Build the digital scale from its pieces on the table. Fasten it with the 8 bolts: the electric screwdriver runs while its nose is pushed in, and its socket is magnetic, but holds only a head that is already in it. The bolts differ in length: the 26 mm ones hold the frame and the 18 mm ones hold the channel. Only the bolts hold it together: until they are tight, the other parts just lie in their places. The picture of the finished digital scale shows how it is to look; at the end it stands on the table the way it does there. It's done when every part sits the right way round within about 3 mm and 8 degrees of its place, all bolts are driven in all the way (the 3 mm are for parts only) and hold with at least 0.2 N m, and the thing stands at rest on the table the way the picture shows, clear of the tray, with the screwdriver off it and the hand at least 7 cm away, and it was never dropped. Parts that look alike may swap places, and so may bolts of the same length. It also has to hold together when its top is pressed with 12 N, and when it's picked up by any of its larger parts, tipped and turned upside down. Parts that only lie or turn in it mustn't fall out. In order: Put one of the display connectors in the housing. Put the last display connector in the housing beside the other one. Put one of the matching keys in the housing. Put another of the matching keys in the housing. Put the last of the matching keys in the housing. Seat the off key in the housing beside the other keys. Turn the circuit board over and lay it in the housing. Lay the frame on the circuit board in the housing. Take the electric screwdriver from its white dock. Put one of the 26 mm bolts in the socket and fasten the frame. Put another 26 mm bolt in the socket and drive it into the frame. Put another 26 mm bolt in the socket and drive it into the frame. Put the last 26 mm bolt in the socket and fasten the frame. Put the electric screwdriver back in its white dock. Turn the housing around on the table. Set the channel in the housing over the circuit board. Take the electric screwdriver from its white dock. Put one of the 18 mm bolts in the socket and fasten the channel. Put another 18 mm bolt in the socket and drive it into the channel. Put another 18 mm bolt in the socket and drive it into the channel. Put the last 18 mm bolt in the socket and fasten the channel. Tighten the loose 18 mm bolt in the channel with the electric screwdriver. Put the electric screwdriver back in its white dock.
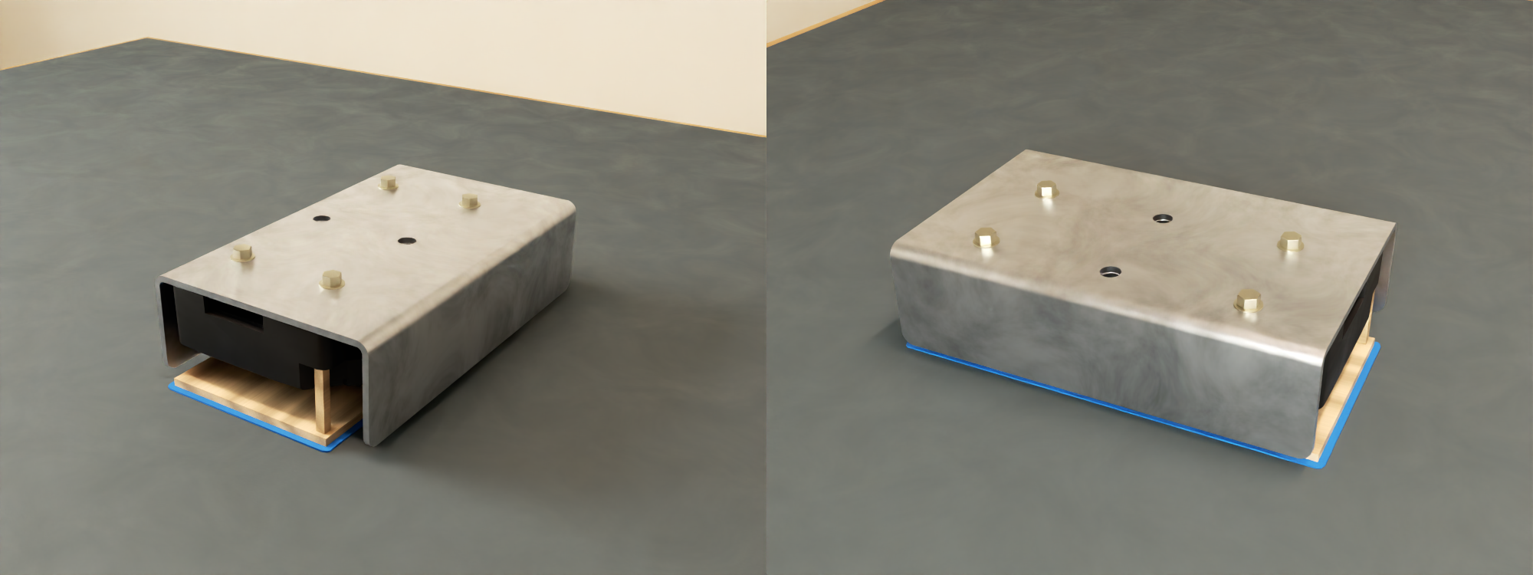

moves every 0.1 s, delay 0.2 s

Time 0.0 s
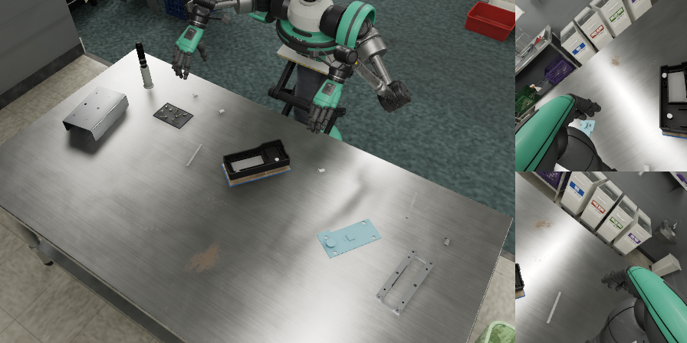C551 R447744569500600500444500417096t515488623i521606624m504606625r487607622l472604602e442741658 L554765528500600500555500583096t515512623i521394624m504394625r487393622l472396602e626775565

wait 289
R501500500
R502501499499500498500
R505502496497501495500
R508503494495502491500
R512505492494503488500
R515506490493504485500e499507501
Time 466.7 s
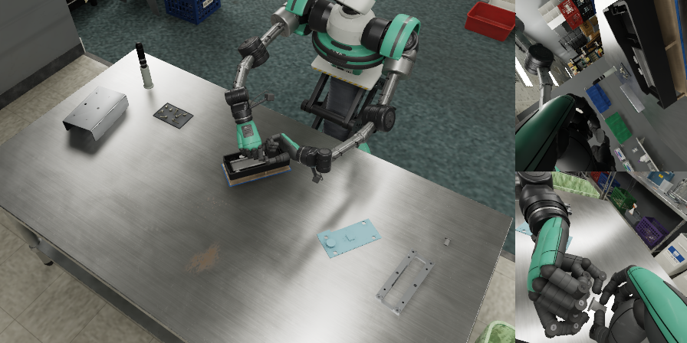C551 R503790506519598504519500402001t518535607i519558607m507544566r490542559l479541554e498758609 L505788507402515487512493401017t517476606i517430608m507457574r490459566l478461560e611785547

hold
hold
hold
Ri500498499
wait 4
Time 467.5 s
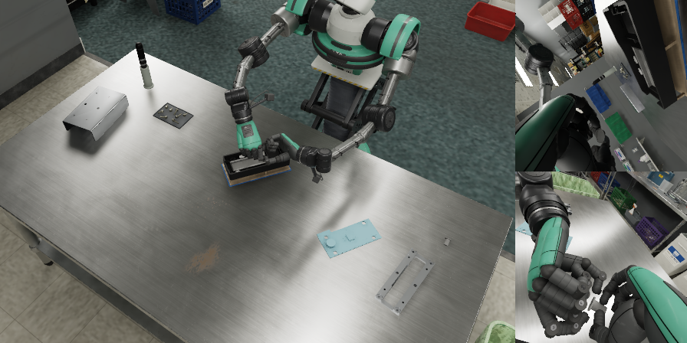C551 R503790506519598504519500402001t518535607i519558607m507544566r490542559l479541554e498758609 L505788507402515487512493401017t517476606i517430608m507457574r490459566l478461560e611785547

hold
hold
Rt500503498
hold
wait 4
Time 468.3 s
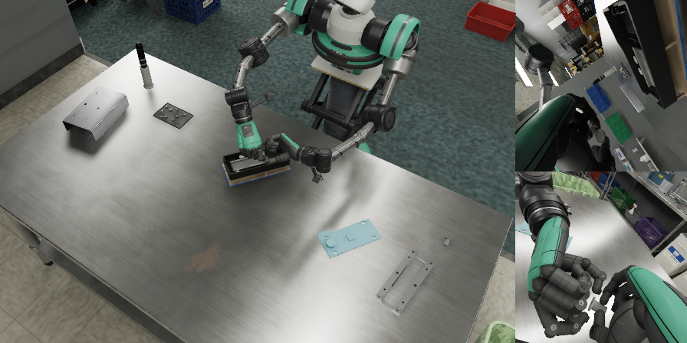C551 R503790506519598504519500402001t518535606i519558607m507544566r490542559l479541554e498758609 L505788507402515487512493401017t517476606i517430608m507457574r490459566l478461560e611785547

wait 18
L499499501t500495500i500504500
Lt500498499i500502499m500500499l501500499
Lt500498499i500502499m500500497r500500498l501499498
L500500500t500499500i500501500r500500497l501500497
Lt500499500i500501500m500500497
Lt500499500i500501500m500500497r499500497l500500498
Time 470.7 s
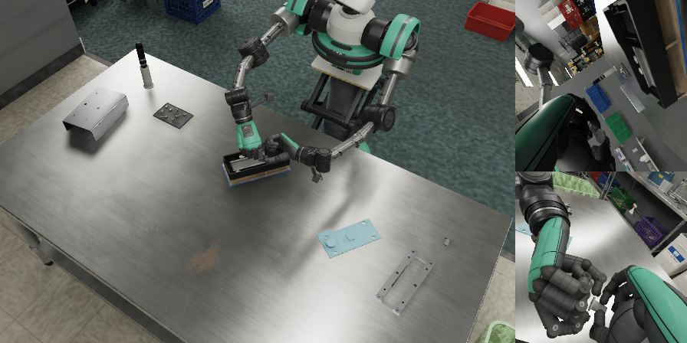C551 R503790506519598504519500402001t518535606i519558607m507544566r490542559l479541554e498758609 L505788507402515487512493401013t517473606i517433607m507457572r490459564l479460558e611785547

Lt500499500i500502500
Lt500499500l500499499
Lt500498500
Li500502500
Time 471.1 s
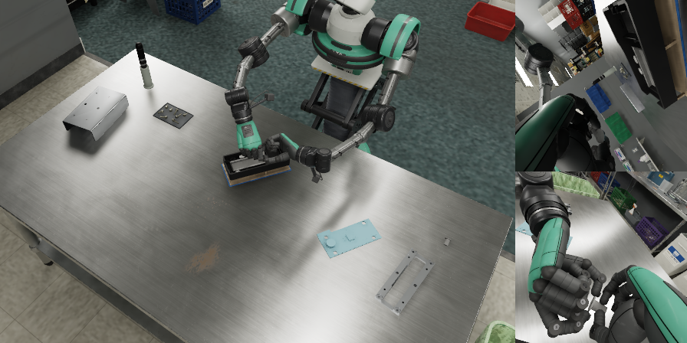C551 R503790506519598504519500402001t518535606i519558607m507544566r490542559l479541554e498758609 L505788507402515487512493401011t517472606i518435607m507457569r490459561l479460555e611785547

hold
Lt500498500
hold
L501499500i500502499
Lt501498499
Ri500497499
L501499500
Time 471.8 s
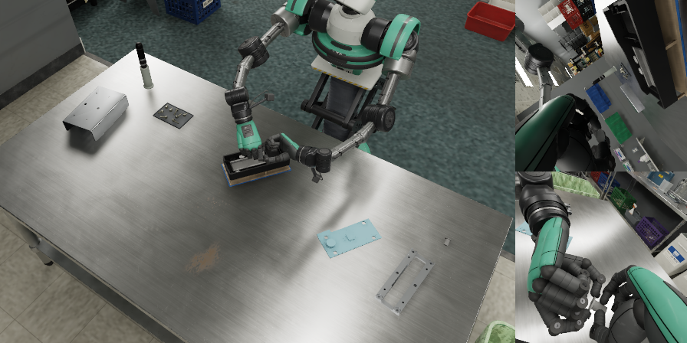C551 R503790506519598504519500402001t518535606i519558607m507544566r490542559l479541554e498758609 L505787507402515487512493401008t517470606i518436607m507457568r490459561l479460555e611785547

hold
L501500500t500499500
L501500501i500502500
hold
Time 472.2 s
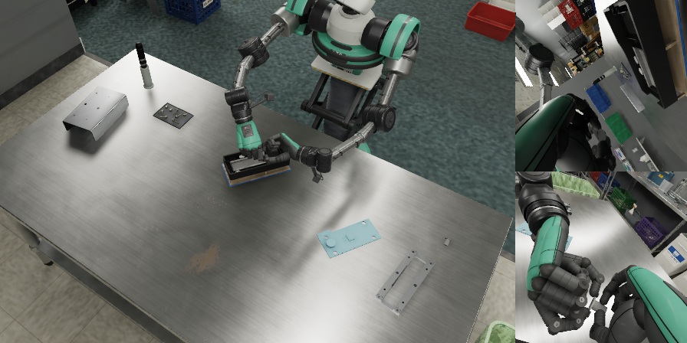C551 R503790506519598504519500402001t518535606i518558608m507544566r490542559l479541554e498758609 L505787507402515487512493401007t518469606i518436607m507457568r490459561l479460555e611785547

Lt500499500
Lt500498500
Li501502499
hold
Lt500498499i500502499
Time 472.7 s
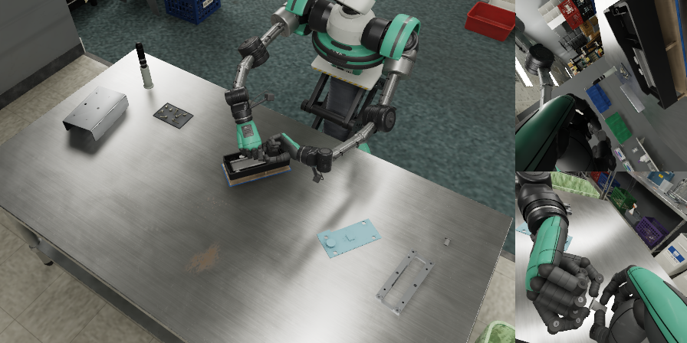C551 R503790506519598504519500402001t518535606i518558608m507544566r490542559l479541554e498758609 L505787507402515487512493401007t518469606i518437607m507457568r490459561l479460555e612785547

Rt500503499
hold
hold
hold
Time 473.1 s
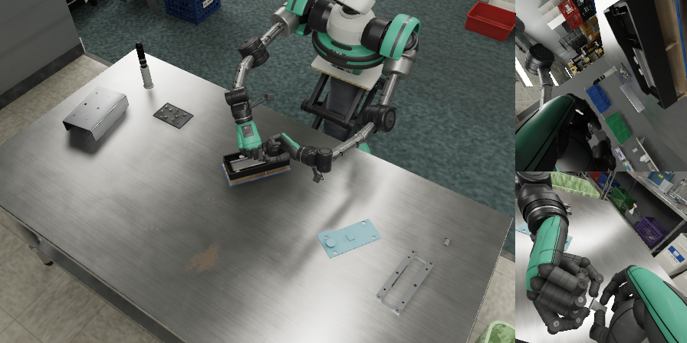C551 R503790506519598504519500402001t518535606i518558608m507544566r490542559l479541554e498758609 L505788507402515487512493401007t518469606i518437607m507457568r490459561l479460555e612785547

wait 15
Ri501497498
hold
hold
hold
hold
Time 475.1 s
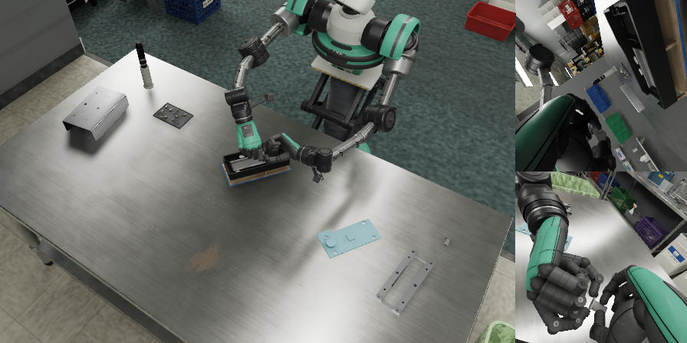C551 R503790506519598504519500402001t518535606i519558608m507544566r490542559l479541554e498758609 L505787507402515487512493401007t517469606i518437607m507457568r490459561l479460555e612785547

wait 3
Rt500502499i500498499
Rt500501500i500499500 Lt500499500
Rt500499500i500501500
Rt500498500i500502500 L500499500
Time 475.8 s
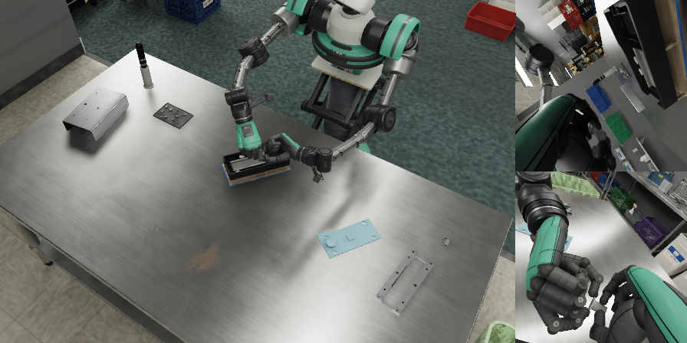C551 R503790506519598504519500402001t518535606i519558608m507544566r490542559l479541554e498758609 L505788507402515487512493401007t517469606i518437607m507457568r490459561l479460555e612785547

Rt500497501i500503500
Rt500495501i499506500m500500502r500500502l500500502 Lm500500501
Rt500492501i499509500m500500505r500500503 Lr500500501
Ri499507500m500500506r500500503l500500503
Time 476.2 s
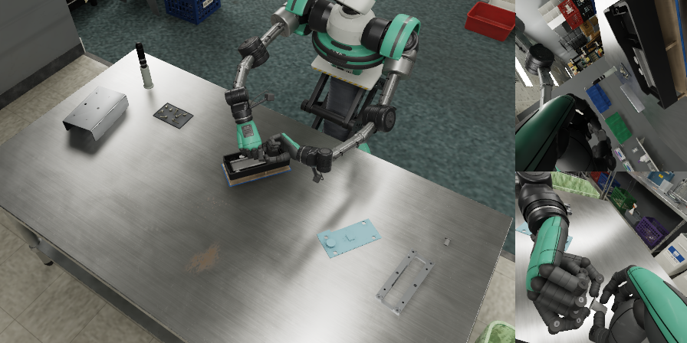C551 R503790506519598504519500402006t518531607i518562608m507544567r490542560l479540554e498758609 L505787507402515487512493401007t517469606i518437607m507457569r490459561l479460555e612785547

Rt499497499
Rt499499499m500500503r500500502 Ll500500501
Rr500500502l500500502
R500499500 Li500502500
R499496500r500499501l500499501
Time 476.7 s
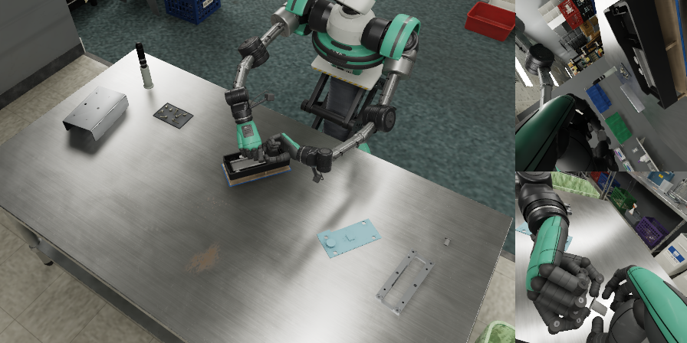C551 R503790506519598504519500402016t517525606i517569608m507544574r490542564l479540558e498758609 L505787507402515487512493401007t517469606i518437607m507457569r490459562l478460556e612785547

R498488500r500499501
R497479500r500499502l500499501
R494472501500500501500
R490468504499500502500e496481501 L500500501501500499500
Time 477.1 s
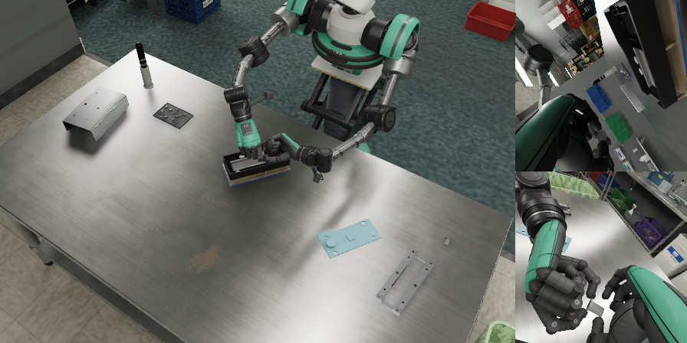C551 R502785506519598504519500402016t517525606i517569608m507544574r490541565l478539559e499756608 L505787507402515487512493401007t517469606i518437608m507457569r490459562l478460556e612785547

R483462512498500503500 L499501502504498494500
R477460518498500504500 L497502504508497488500e502494496
R477467517499500504500 L495504505511496483500
R478479515499500504500 L493506506514494480500
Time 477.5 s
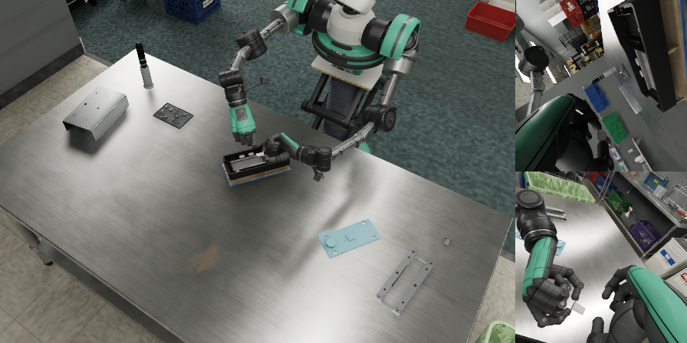C551 R495769510515599501519499402016t517525606i517569608m507544574r490540566l478539560e495748611 L505788507404525486514498401007t517469606i518437608m507457569r490459562l478460556e612784546

R477492514498500504500 L493507506516493479500
R476501515498499504500 L493506505516492479500
R476508515499499503500 L493507506517490480500
R477511515499500503500 L493508507517488482500
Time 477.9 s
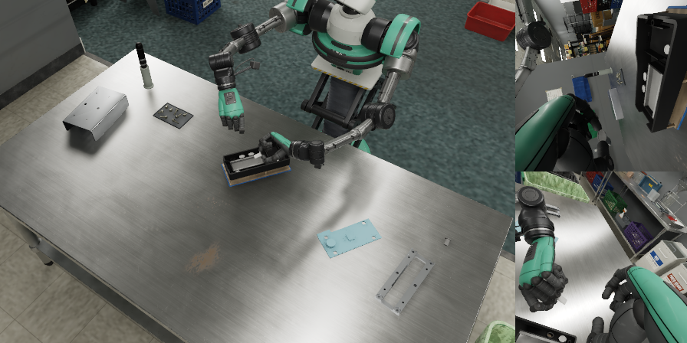C551 R485764516509600499519497402016t517525606i517569608m507544574r490540566l478539560e490747616 L502793510418555486526515405007t517469606i518437608m507457569r490459562l478460556e608778545

R478514515499500503500 L493508506517486484500
R477516515499500503500 L493507506518484485500
R478518514499500503500 L494508505518482487500
R479519512499500502500e491508515 L494508506517481489500
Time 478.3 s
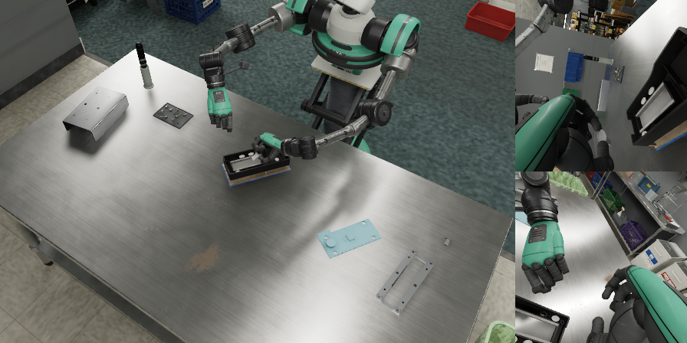C551 R474770523504600497519496402016t517525606i517569608m507544574r490540566l478539560e485752623 L500797512437577490550530419007t517469606i518437608m507457569r490459562l478460556e604776545

R481522511499500502500 L494508506516480490500
R482524510 L494507505515479492500e507507501
R483525510500500502500 L494507504515478493500
R483524510499500502500 L495507504514477494500
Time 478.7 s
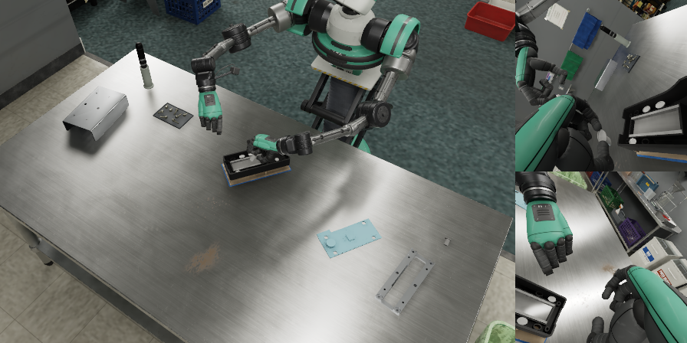C551 R465780527501600496519495402016t517525606i517569608m507544574r490540566l478539560e481756629 L497801515452588494576538447007t517469606i518437608m507457569r490459562l478460556e606780546

R483525509499500502500 L495509505513476495500
R482524509 L495507505512476496500
R482523509499500502500 L495506505512475496500
R484522508 L495506505512475496500
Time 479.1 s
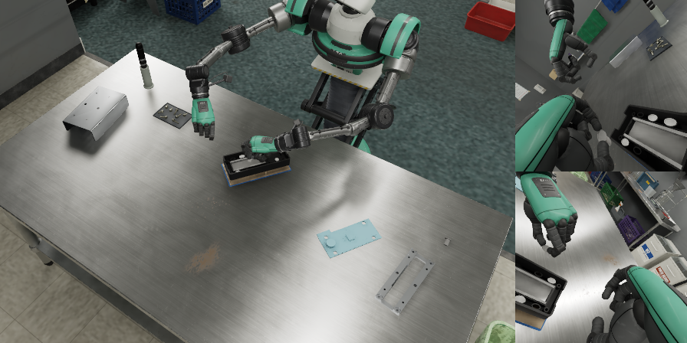C551 R457791531499600495520495402016t517525606i517569608m507544574r490540566l478539560e480761633 L495805517461592497591538485007t517469606i518437608m507457569r490459562l478460556e610784547

R487520507 L496508505512475496500
R489516506500500501500 L496511504511478497500
R492512504500500502500 L497518503507485498500
R494507503 L498520502503493499500
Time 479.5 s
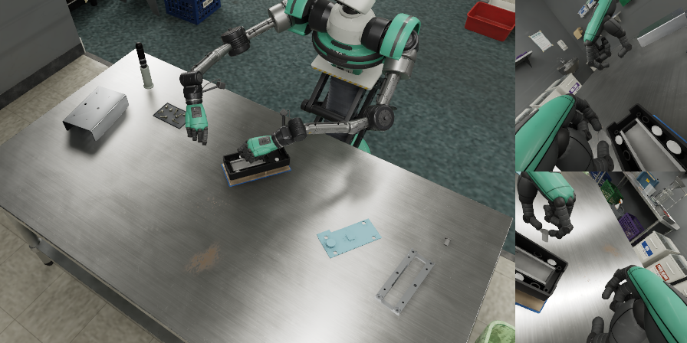C551 R451800534497600494520495402016t517525606i517569608m507544574r490540566l478539560e480764635 L493809519466594501591532524007t517469606i518437608m507457569r490459562l478460556e610788550

R497503501 L499513501i500502499
hold
L500500500500500500500
hold
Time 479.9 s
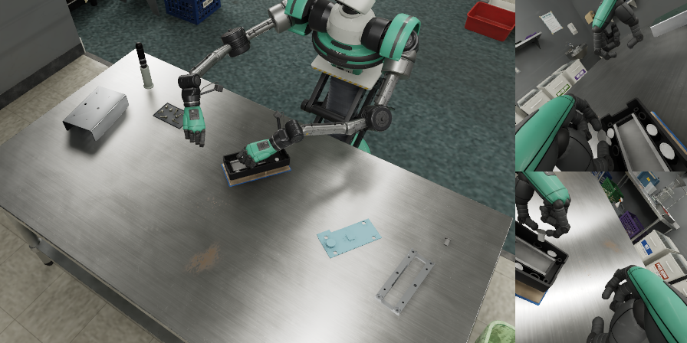C551 R449802535496600494520495402016t517525606i517569608m507544574r490540566l478539560e480765635 L493815519467594501590531531007t517469606i518437608m507457569r490459562l478460556e609790552

hold
hold
hold
hold
R500500501
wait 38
L500502500
L500507500498501499500
L500511500498502499500
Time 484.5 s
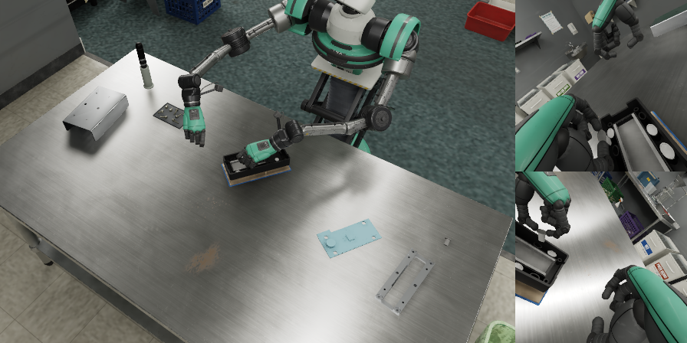C551 R449802535496600494520495402016t517525606i517569608m507544574r490540566l478539560e480765635 L493815519467594501590531531007t517469606i518437608m507457569r490459562l478460556e609790552

L500510499
L500507499
L500504501
L501503501
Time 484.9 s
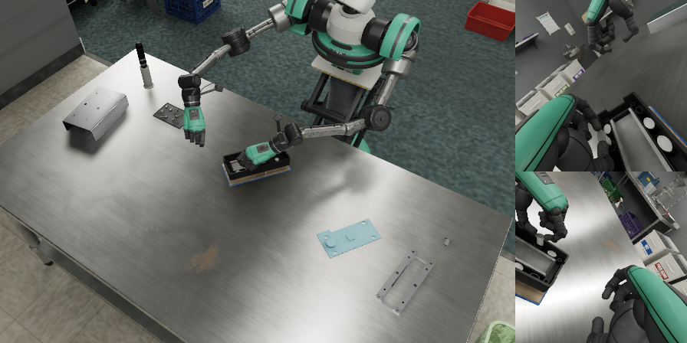C551 R449802535496600494520495402016t517525606i517569608m507544574r490540566l478539560e480765635 L493819519468595500591531529007t517469606i518437608m507457569r490459562l478460556e609790552

L502502501
hold
L503501500
L503501500
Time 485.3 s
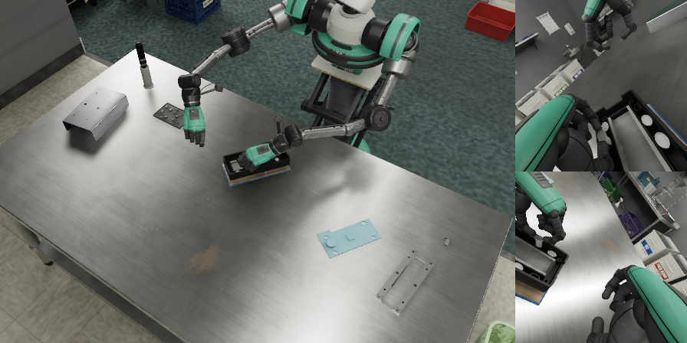C551 R449802535496600494520495402016t517525606i517569608m507544574r490540566l478539560e480765635 L493820519468595500591531529007t518469606i518437608m507457569r490459562l478460556e610791553

L503500500500500499500
L501501500501500496500
L500501500502500493500
L498501499502500492500
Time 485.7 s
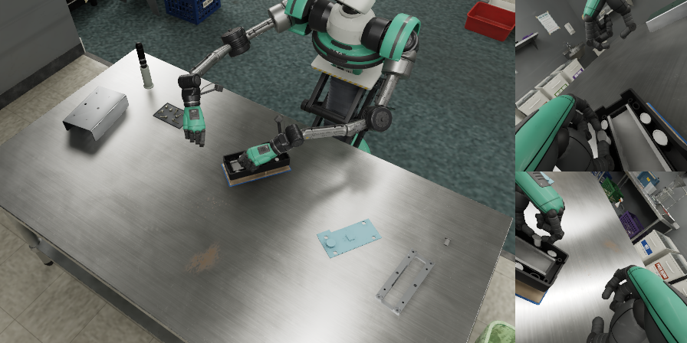C551 R449802535496600494520495402016t517525606i517569608m507544574r490540566l478539560e480765635 L494820519469595501591529529006t518469606i518437608m507457569r490459562l478460556e609790552

L497501499502500491500
L497501499503501491500
L497501499503500492500
L497501499502500493500
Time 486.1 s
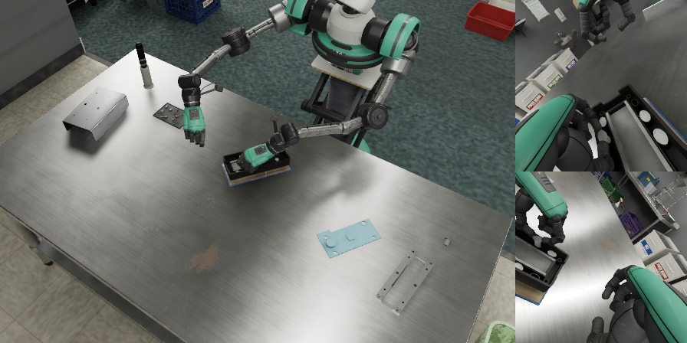C551 R449802535496600494520495402016t517525606i517569608m507544574r490540566l478539560e480765635 L493821519482598504594516530006t518469606i518438608m507457569r490459562l478460556e603785552

L497501499501500494500
L499502500501500496500
L499504500
L500505499
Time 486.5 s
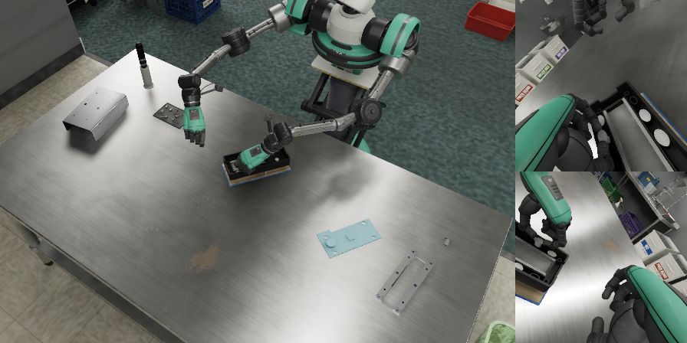C551 R449802535496600494520495402016t517525606i517569608m507544574r490540566l478539560e480765635 L493822519492599508595506530006t518469606i518438608m507457569r490459562l478460556e598780552

hold
Lt499499500
L500502500
hold
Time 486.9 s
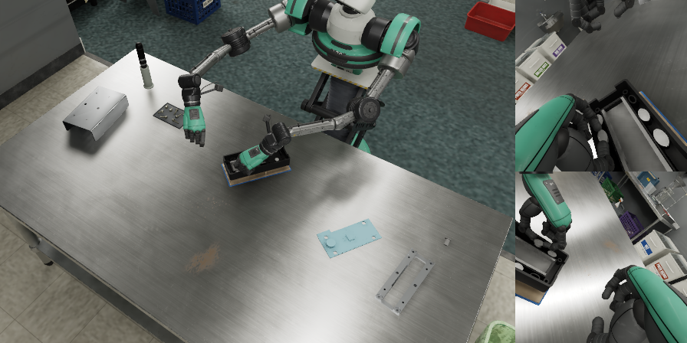C551 R449802535496600494520495402016t517525606i517569608m507544574r490540566l478539560e480765635 L493823519492599508595505530007t518469606i518438608m507457569r490459562l478460556e597780553

hold
hold
hold
hold
hold
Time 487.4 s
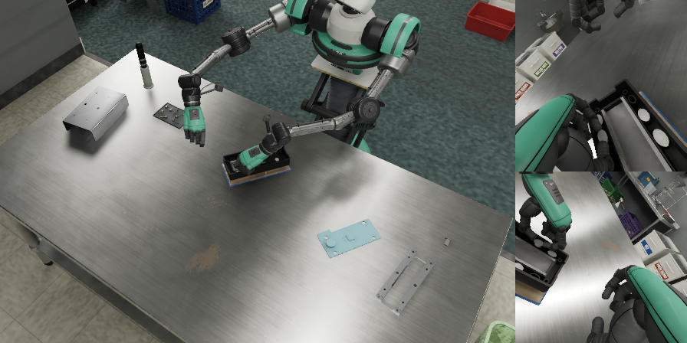C551 R449802535496600494520495402016t517525606i517569608m507544574r490540566l478539560e480765635 L493823519493599508595505530007t518469606i518438608m507457569r490459562l478460556e597780553

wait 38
Li500501500
Lt500499500i500501500
Lt500501500i500499500
Lt500502500i500498500
Lt500503501i500497500
Lt499504501i499497500
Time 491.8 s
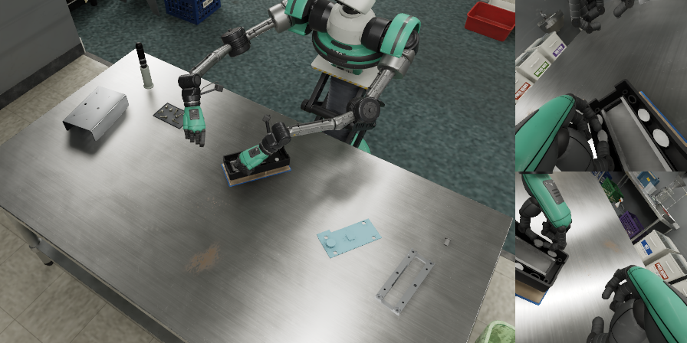C551 R449802535496600494520495402016t517525606i517569608m507544574r490540566l478539560e480765635 L492823519493599508595505530008t518470606i518437608m507457569r490459562l478460556e597780553

Lt499505501i500497500
Li500498500
Lt498503500
L501500499t498502499
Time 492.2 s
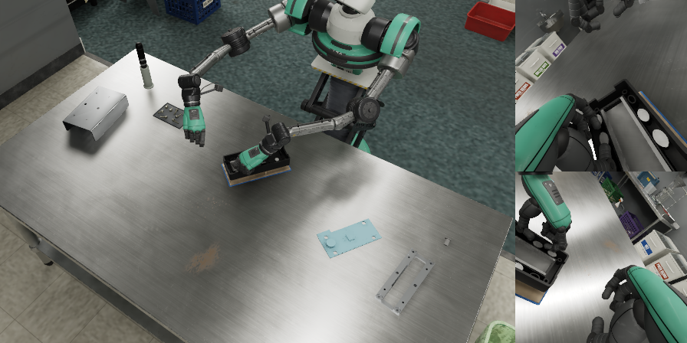C551 R449802535496600494520495402016t517525606i517569608m507544574r490540566l478539560e480765635 L492823519492599508595505530014t519474607i518433608m507457569r490459562l478460556e597780553

hold
Lt497501499
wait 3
Lt497500500
hold
hold
Lt496503501i499497500m500500501r500500501
Lt496506501i499495500m500500503r500500502l500500501
Lt495507501m500500503l500501502
Lt496507501m500500503r500500502l501501503
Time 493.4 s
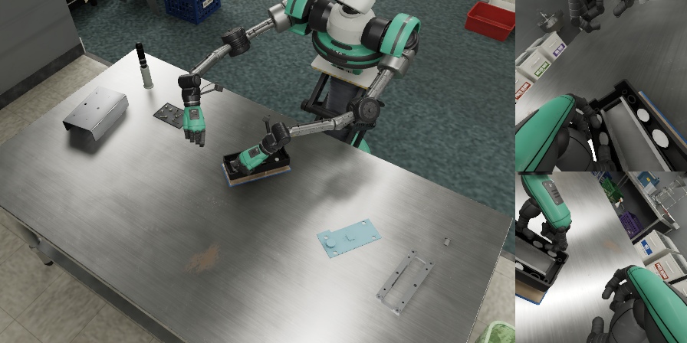C551 R449802535496600494520495402016t517525606i517569608m507544574r490540566l478539560e480765635 L492823519492599508595505531017t517476606i517430608m507457571r490459563l478460557e597781553

Lt496505500r500500502
hold
Lm500500501
Lt497502500
